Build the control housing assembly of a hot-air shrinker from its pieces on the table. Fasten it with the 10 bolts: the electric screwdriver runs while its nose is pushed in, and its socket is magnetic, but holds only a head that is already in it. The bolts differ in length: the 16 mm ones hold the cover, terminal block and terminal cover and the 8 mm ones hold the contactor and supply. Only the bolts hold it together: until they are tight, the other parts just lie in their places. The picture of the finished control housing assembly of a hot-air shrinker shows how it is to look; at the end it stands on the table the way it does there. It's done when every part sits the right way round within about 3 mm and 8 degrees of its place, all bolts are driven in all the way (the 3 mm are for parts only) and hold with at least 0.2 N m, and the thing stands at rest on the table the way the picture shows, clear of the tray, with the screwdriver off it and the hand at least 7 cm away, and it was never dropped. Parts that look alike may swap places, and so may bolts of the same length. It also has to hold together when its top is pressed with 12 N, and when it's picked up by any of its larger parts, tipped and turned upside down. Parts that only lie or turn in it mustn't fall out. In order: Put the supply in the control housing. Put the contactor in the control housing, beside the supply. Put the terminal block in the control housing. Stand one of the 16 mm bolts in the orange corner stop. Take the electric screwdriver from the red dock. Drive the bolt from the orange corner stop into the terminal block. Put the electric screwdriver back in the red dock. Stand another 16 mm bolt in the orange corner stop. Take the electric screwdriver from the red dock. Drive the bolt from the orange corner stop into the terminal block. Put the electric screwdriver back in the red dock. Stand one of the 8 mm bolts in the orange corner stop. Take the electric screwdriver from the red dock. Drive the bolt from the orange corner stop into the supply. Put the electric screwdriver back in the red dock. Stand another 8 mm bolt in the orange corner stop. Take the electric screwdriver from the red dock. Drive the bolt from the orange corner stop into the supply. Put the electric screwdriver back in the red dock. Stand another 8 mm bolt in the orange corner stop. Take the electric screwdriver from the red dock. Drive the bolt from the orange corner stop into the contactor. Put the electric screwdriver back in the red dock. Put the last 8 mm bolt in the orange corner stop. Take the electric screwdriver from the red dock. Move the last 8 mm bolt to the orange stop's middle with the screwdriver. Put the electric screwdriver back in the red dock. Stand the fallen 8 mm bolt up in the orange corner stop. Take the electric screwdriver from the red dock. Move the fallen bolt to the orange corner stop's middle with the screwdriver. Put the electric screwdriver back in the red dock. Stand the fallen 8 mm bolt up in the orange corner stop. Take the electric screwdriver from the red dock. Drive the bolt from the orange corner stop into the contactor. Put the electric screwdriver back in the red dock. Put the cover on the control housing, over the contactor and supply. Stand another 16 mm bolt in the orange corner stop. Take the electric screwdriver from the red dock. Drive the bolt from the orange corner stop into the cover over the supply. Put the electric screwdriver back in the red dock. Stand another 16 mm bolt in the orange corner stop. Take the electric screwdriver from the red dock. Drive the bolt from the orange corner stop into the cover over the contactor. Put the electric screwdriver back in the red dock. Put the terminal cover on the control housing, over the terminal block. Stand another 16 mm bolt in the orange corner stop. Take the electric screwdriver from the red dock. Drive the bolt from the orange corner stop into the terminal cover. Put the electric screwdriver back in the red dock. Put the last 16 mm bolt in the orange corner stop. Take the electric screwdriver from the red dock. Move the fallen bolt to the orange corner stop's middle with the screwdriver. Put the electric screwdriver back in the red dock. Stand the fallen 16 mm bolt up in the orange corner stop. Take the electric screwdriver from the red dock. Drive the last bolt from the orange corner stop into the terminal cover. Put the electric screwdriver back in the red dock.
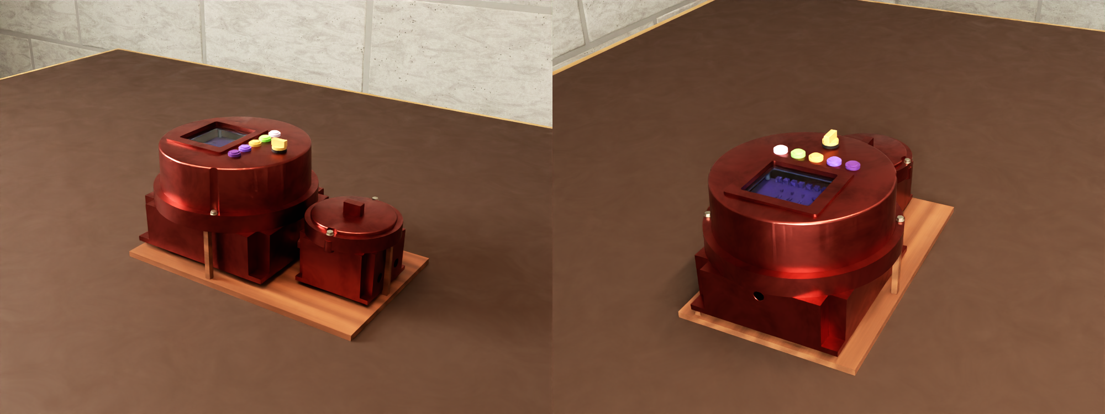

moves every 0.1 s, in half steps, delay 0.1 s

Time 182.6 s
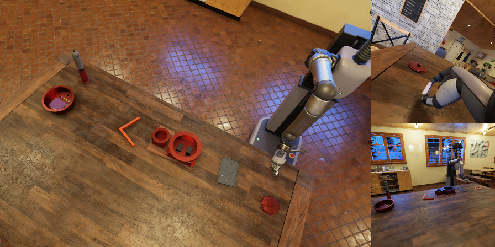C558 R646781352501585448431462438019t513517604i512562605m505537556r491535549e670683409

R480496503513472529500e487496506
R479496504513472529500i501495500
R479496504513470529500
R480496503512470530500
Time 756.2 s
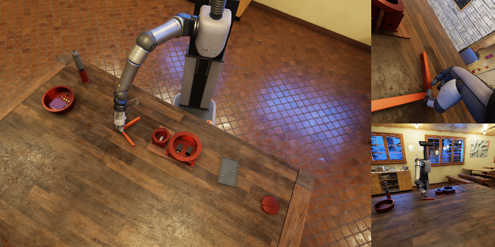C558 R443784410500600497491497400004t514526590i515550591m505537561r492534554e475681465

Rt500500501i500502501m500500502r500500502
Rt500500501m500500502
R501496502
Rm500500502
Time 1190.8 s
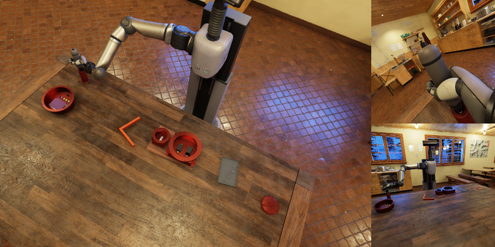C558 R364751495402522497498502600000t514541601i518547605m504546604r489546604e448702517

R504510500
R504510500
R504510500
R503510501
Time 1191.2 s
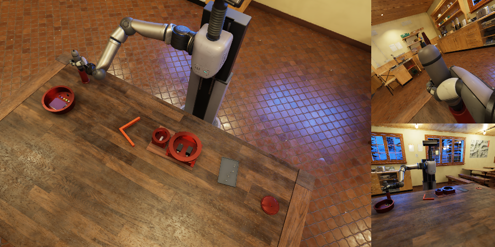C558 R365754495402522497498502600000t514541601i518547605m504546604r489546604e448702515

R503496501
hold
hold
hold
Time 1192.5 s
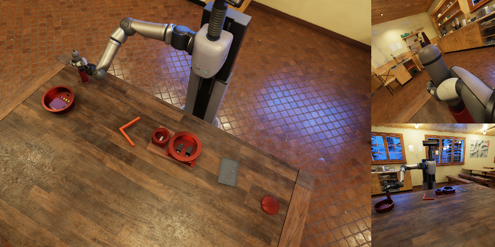C558 R365754495402522497498502600000t514540601i518548605m504546604r489546604e447702515

Rt500497500i500503500m500504500r500504500
Rt500496500i500504500m500505500r500505500
Rt499487502i500509500m500509501r501510499
Rt499483503i500509500m500508501r501508499
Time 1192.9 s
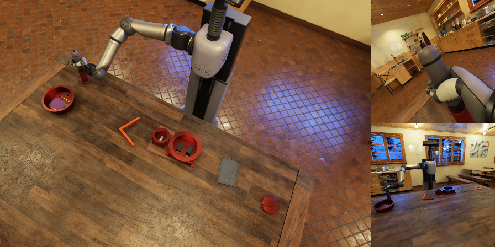C558 R365754495402522497498502600002t514536601i518552605m504550604r489551604e448702515

R502500499t499487503i500505500r500507499
hold
Rt500495501i500502500m500504500r500504500
Rt500489500i500509500m500511500r500510500
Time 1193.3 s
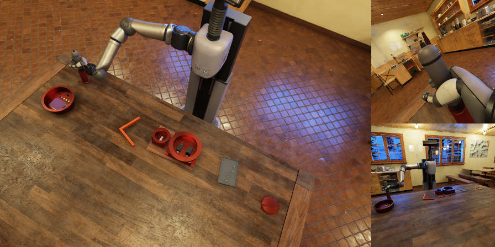C558 R365754495403522497498502600024t513521604i518559605m504557605r489559602e447702515

Rt500490500
hold
hold
hold
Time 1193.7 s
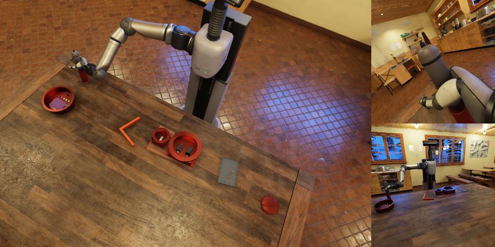C558 R365754495403522497498502600044t513511604i518567605m504568605r489568602e447702515

Rt500497500i500502500m500502500r500502500
Rt500489500i500511500m500510500r500511500
Rt500487500i500513500m500512500r500513500
Rt500490500i500510500
hold
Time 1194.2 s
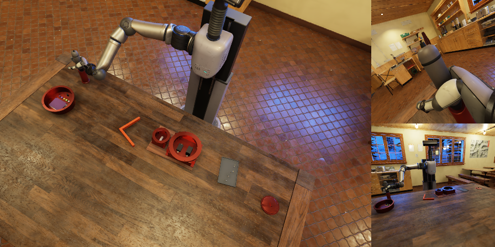C558 R365754495403522497498502600061t513503605i518576605m504576605r489577603e447702515

hold
R503498501
R514498500
R529498501
R552498501
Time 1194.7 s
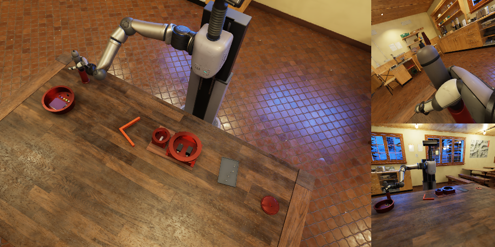C558 R366754495403522497498502600070t512498604i518581605m504580605r489581602e448702516

R572498502
R585498501
R586500503499500503500
R573500504
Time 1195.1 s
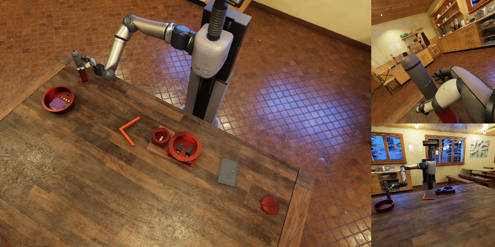C558 R378754495403522497498502600070t512498604i518581605m504580605r489581602e450703523

R554500504
R533498503
hold
hold
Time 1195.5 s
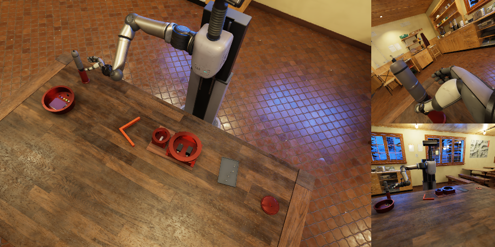C558 R387755495402521497498502600070t512498604i518581605m504580605r489581602e452704528

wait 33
Rt500499500i499502500m500493499r500497500
Rt500496500i497505500m500477492r500479496
Rt500493499i496507499m501461474r501458480
Rt500493499i496506499m501465463r502459463
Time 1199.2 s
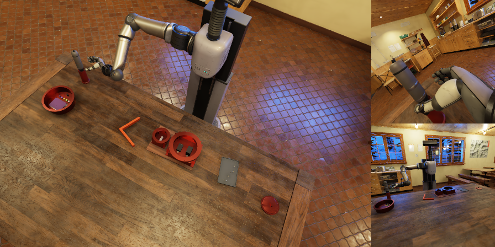C558 R388755495402521497498502600068t512497604i517583605m504571603r489575602e452704528

Rr503475461
Rr502492475
Rm500498494
Rm500500495r500499495
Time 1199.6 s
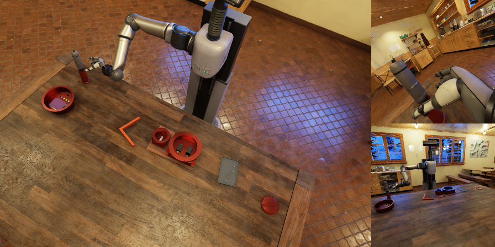C558 R388755495402521497498502600060t512490603i513588604m505537567r492534561e452704528

Rr500500496
hold
hold
hold
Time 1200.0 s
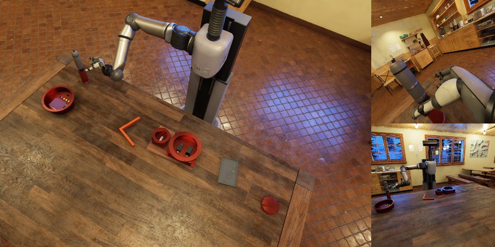C558 R388755495402521497498502600060t512490603i513588604m505537562r492534556e452704528

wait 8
Rt500502501i499497501
R505498492501498497500t500508500i499491498
R508500483501492494500t500511496i500488493
R512502467501486490500t500512494i500488489
R515504453503480486500i501490488
R519506436505474481500i501490493
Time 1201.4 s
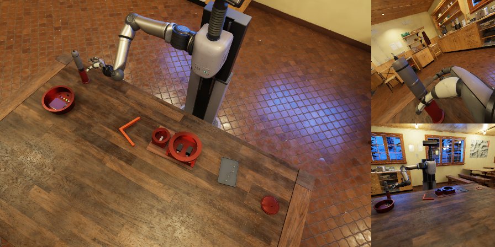C558 R388755493403524494494502600041t511502602i513574599m505537562r492534556e452704528

R523508427505470478500i501490497
R526512420507466477500t499495490i501490499
R532514419507466477500t499500488i501488500
R538514420509464476500t500509491i500494500
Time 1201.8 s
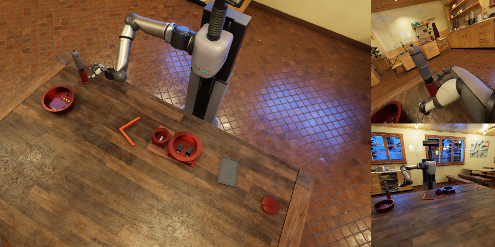C558 R392757480410537478477501597030t513506600i514562592m505537562r492534556e452704527

R540514421510464478500t501511494i501495500
R541514423512464478500t501509497i500496500
R542516424512466478500t501510499
R545518428515466479500t501510500i500498500
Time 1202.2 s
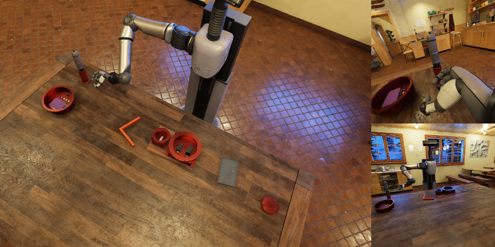C558 R399760465423551462456500590017t514516591i515554592m505537562r492534556e450702523

R547518428515466479500t501507500i501498499
R552518432516464481500t500502498i501493497m500500499r500500499
R556518435517464482500t501508495i503487493m500500497r500500497
R557518436517466482500t501513493i503485491
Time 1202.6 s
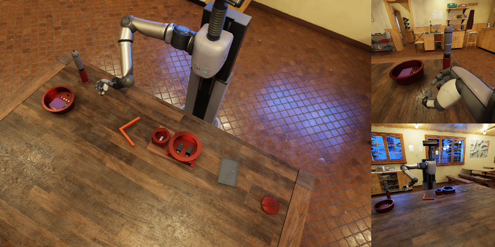C558 R407764452439564453438500579006t514525591i515551591m505537562r492534555e448700517

R557518436518466484500t501511495i501492495m501500497
R559518440519466486500t500497503i498511506m500500503r500500502
R561518443519464486500i498511505m500500502e496494463
R562514448522464486500
